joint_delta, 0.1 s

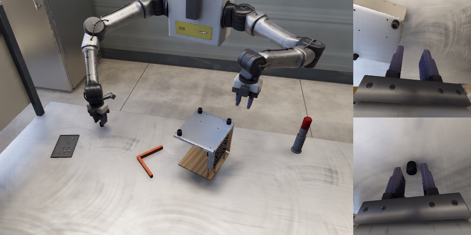R joints 82 33 -123 71 96 -53 37, 589 -281 39, 0 0 -100, 0 100 0, 33. L joints 77 65 -69 102 86 -100 36, 500 400 319, 0 0 -100, 0 100 0, 33. Torso joints 370. Base. Camera 1382 562 960, -68 -35 -64, -45 89 -1

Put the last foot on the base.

R484494504483500506492500 B500500500
